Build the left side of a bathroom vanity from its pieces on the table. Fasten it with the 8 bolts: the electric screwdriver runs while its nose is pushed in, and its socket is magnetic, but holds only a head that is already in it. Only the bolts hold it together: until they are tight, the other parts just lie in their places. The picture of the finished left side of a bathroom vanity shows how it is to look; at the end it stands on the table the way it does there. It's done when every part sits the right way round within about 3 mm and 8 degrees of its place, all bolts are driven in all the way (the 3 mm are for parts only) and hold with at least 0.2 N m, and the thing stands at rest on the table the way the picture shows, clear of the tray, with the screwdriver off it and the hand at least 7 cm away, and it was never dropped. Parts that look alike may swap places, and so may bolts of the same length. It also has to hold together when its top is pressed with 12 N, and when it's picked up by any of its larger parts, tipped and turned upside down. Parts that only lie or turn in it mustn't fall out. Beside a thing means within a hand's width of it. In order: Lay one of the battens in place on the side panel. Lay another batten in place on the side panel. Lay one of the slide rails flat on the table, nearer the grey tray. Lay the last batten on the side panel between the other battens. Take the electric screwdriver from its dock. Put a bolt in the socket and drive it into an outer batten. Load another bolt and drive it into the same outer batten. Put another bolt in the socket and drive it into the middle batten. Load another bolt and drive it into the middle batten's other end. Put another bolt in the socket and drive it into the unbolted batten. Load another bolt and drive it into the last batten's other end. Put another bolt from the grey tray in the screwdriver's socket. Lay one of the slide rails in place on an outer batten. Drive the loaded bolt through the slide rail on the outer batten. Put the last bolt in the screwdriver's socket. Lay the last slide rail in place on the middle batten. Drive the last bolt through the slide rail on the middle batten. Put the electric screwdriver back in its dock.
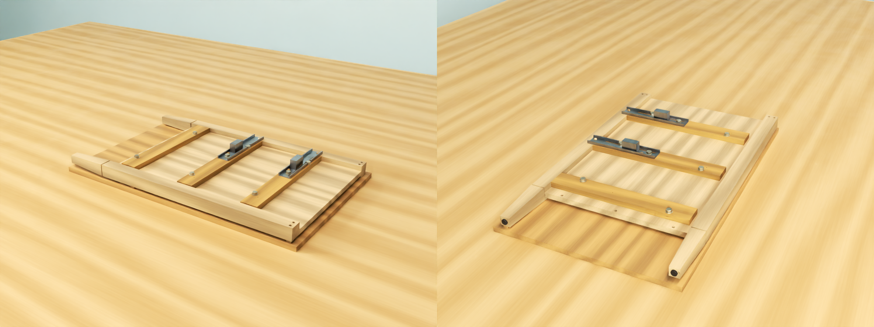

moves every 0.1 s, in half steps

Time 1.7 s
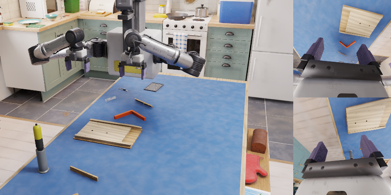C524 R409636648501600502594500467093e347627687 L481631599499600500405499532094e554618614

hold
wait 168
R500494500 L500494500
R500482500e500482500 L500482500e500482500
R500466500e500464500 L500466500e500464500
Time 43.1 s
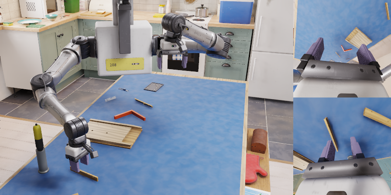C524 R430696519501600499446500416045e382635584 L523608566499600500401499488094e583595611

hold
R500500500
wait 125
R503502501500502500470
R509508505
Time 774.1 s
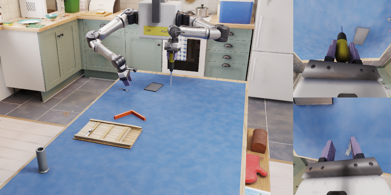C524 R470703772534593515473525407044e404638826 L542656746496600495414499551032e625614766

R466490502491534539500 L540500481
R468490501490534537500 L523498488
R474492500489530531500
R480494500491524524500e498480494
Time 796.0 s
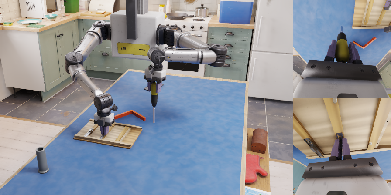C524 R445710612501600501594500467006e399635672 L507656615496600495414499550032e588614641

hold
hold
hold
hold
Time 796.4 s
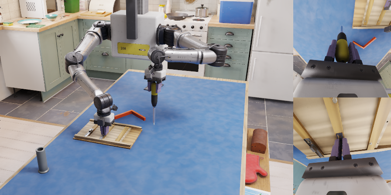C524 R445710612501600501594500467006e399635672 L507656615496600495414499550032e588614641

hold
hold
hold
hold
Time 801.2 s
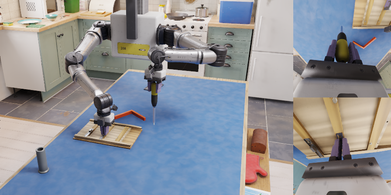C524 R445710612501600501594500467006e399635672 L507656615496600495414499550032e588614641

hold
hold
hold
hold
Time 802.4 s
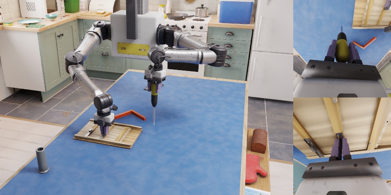C524 R445710612501600501594500467006e399635672 L507656615496600495414499550032e588614641

R500502500500500500514
R500502500500500500513
hold
hold
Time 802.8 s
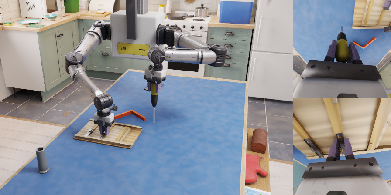C524 R445710612501600501594500467020e399635672 L507656615496600495414499550032e588614641

hold
hold
R502496499 L496498500
R502484499 L482500499
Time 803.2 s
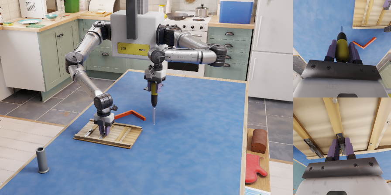C524 R445711612501600501594500467019e399635672 L507656615496600495414499550032e588614640

R493470503 L463500501
R476460515 L439500500
R457462532 L419502500
R435478547 L409502500
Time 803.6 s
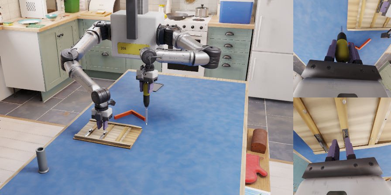C524 R440703615501600501594500467019e391630674 L494657615496600495414499550032e577616635

R424490556 L402502501
R422496562 L400504501
R424496561 L401504503e407498477
R423496559 L403502502
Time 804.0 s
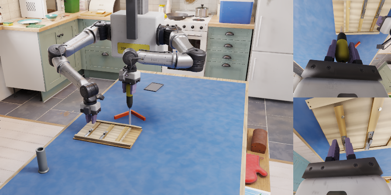C524 R426701627501600501594500467019e372627684 L475658615496600495414499550032e557616629

R423496559 L402500501
R422496562 L402502501
R422498562e438482564 L409506502
R424498561 L423508503
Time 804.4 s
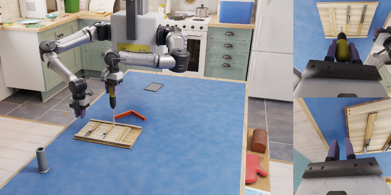C524 R407701642501600501594500467019e357624698 L452659616496600495414499550032e536617627

R428498555 L442512501
R438498548502500499500 L470518502
R454498539 L492516501
R470498526 L500508500
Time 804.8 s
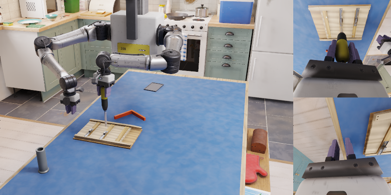C524 R394700652501600501594499467019e347621712 L444662616496600495414499550032e528619628

R480498515
hold
R498500501
hold
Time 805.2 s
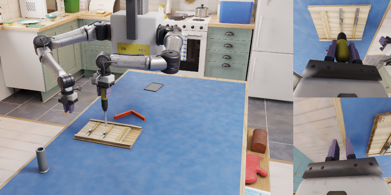C524 R390700655501600501594499467019e346621714 L444663616496600495414499550032e528619628

R500500500
hold
hold
hold
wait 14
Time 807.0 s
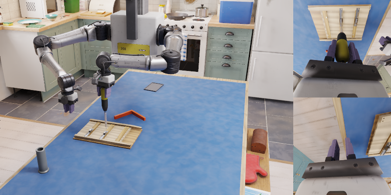C524 R391700655501600502594500467019e346621714 L444663616496600495414499550032e528619628

hold
hold
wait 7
L501500497
L501506497
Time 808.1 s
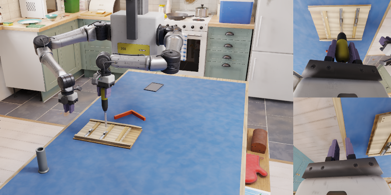C524 R390700655501600502594500467019e346621714 L444663616496600495414499550032e528619628

L500512496
L500514496
L499512498
L500510500
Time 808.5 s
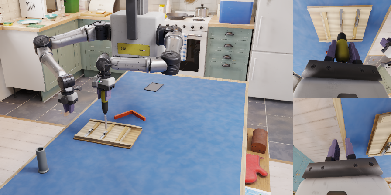C524 R391700655501600502594500467019e346621714 L444666615496600495414499550032e528620628

L500506500
L502504499
L501504497
L500504500
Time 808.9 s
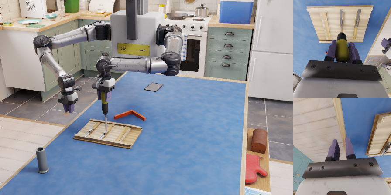C524 R391700655501600502594500467019e346621714 L444668615496600495414499550032e528621629

L498504501
hold
hold
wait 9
L500500500
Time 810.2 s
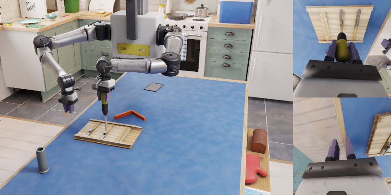C524 R391700655501600502594500467019e346621714 L444668615496600495414499550032e528622629

L500502500
L502504499
L501504497
hold
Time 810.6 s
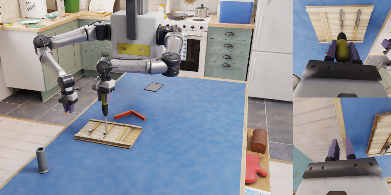C524 R391700655501600502594500467019e346621714 L444669615496600495414499550032e528622629

L500502500
hold
hold
hold
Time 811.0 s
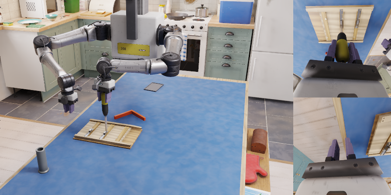C524 R390700655501600502594500467019e346621714 L444669615496600495414499550032e528622629

hold
hold
hold
hold
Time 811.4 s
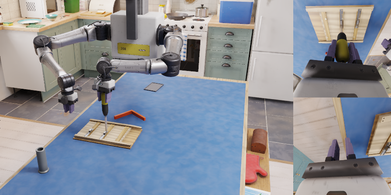C524 R390700655501600502594500467019e346621714 L444669615496600495414499550032e528622629

hold
hold
L498500501
hold
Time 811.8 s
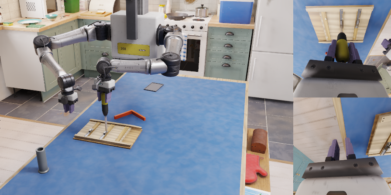C524 R391700655501600502594500467019e346621714 L444669615496600495414499550032e528622629

L498500501
L498500501
L499500498
L502500495
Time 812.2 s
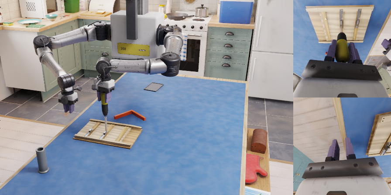C524 R391700655501600502594500467019e346621714 L444669615496600495414499550032e528622629

L502500495
L502500495
L502500499
L500500504e502492499
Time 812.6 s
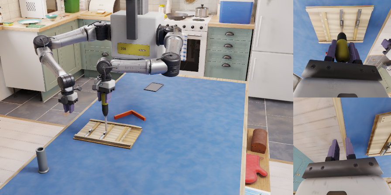C524 R390700655501600502594500467019e346621714 L444669615496600496414498550032e528622629

L499500507
L498500505
L498500501
L499500498
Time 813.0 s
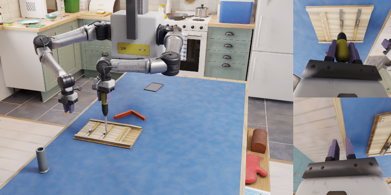C524 R391700655501600502594500467019e346621714 L444669615496600495414499550032e528621629

L501502497
L501506497
L501510497
L502510499
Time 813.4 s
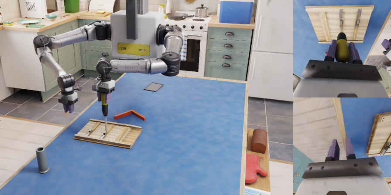C524 R390700655501600502594500467019e346621714 L444670615496600496414499550032e528622629

L502510499
L501508502
L499508503
L498508501
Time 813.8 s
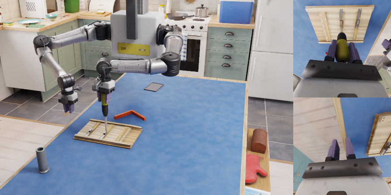C524 R391700655501600502594499467019e346621714 L444670615496600495414499550032e528622629

hold
L499508498
L501508497
hold
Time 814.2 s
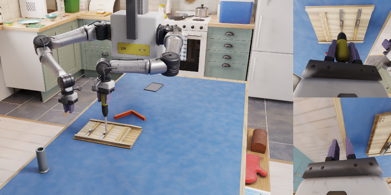C524 R390700655501600502594500467019e346621714 L444670615496600496414499550032e528622629

L502508499
hold
hold
L500508500
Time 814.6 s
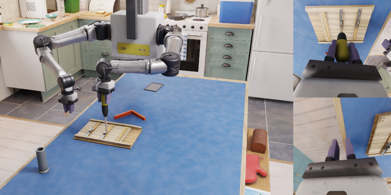C524 R390700655501600502594500467019e346621714 L444670615496600496414499550032e528622629

hold
hold
hold
hold
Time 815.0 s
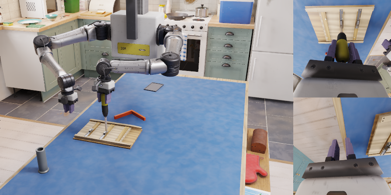C524 R390700655501600502594500467019e346621714 L444670615496600496414499550032e528622629

hold
L500508500
hold
hold
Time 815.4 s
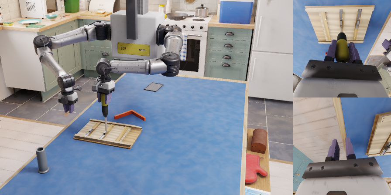C524 R390700655501600502594500467019e346621714 L444671615496600496414499550032e528622629

L502508499
hold
L500508500
L500508500
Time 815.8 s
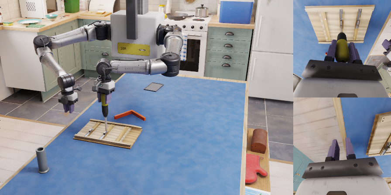C524 R391700655501600502594499467019e346621714 L444671615496600496414499550032e528622629

hold
hold
hold
L500508500
